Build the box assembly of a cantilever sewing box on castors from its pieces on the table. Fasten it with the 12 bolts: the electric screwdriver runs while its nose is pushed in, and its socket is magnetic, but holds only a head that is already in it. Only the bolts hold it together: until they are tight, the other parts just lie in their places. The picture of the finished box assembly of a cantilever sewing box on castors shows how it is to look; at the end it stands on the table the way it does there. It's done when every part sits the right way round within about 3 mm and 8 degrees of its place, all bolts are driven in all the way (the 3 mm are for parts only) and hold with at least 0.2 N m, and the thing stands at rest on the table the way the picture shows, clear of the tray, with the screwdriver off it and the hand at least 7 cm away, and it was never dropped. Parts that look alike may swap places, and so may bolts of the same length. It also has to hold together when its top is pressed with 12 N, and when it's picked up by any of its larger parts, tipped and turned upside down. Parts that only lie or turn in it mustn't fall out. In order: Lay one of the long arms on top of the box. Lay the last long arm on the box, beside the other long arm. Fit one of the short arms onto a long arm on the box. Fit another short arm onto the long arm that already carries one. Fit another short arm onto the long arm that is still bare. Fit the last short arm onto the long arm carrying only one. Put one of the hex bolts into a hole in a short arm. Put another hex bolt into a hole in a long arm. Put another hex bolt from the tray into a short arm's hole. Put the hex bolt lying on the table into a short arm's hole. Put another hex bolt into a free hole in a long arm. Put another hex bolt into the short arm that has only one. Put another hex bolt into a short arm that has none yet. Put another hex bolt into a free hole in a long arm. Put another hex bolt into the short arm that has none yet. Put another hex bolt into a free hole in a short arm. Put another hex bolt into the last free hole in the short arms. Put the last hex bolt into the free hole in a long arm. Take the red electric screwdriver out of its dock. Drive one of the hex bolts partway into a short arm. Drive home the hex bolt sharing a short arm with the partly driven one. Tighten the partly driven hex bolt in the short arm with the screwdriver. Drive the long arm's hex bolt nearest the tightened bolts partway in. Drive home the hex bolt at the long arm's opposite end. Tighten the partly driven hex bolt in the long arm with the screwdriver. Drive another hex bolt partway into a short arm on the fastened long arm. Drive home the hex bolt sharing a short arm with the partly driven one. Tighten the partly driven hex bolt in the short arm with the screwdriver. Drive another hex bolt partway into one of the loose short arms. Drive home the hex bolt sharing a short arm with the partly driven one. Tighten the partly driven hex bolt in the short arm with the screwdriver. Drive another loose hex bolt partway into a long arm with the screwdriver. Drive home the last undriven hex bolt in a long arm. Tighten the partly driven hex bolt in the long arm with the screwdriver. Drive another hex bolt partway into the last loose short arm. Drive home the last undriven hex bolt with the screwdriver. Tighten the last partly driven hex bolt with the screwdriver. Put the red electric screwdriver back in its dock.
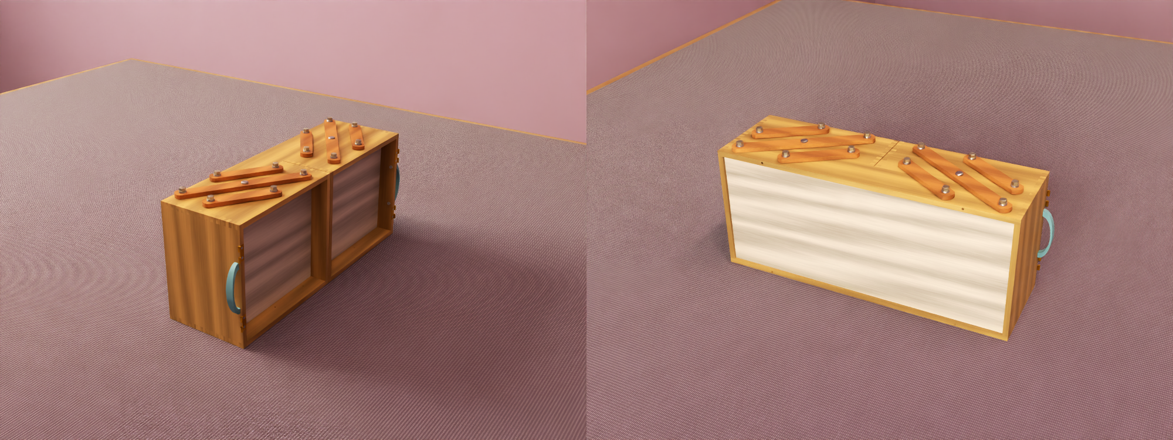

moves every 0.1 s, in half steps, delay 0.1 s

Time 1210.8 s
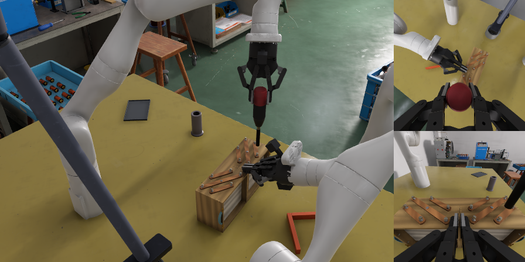C537 R528699475423536552556500583004e594595411 L537651492494587450401502514036e470582502

R500510497
hold
hold
hold
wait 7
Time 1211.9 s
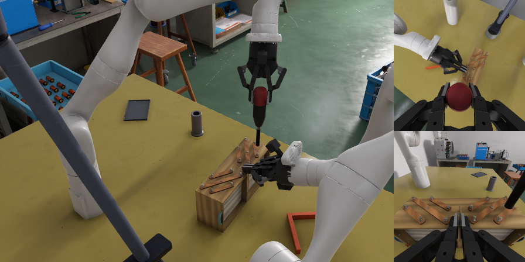C537 R528699475423536552556500583004e595595411 L537651492494587450401502514036e470582502

hold
hold
R500508497
R500510497
hold
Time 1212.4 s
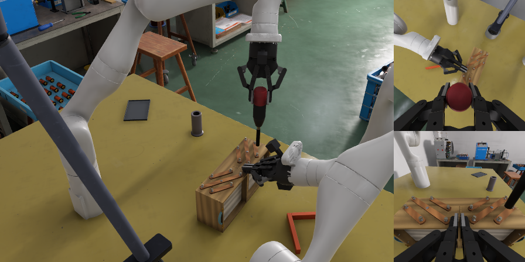C537 R528699475423536552556500583003e595595411 L537651492494587450401502514036e470582502

R500508497
hold
hold
hold
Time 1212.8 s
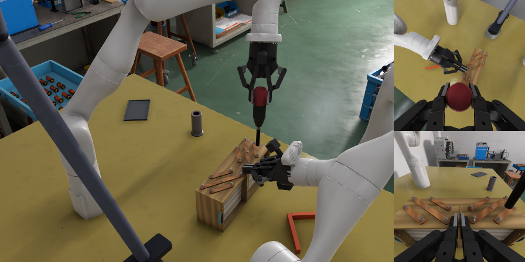C537 R528699475423536552556500583004e595595411 L537651492494587450401502514036e470582502

hold
hold
hold
hold
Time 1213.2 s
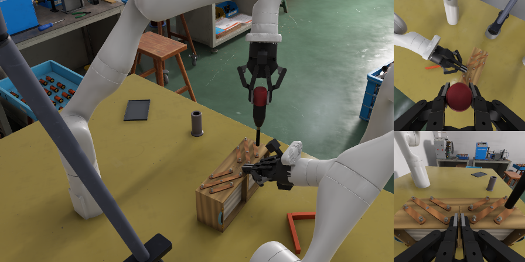C537 R528699475423536552556500583004e594595411 L537651492494587450401502514036e470582502

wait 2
R501506498
R500508497
hold
R500510497
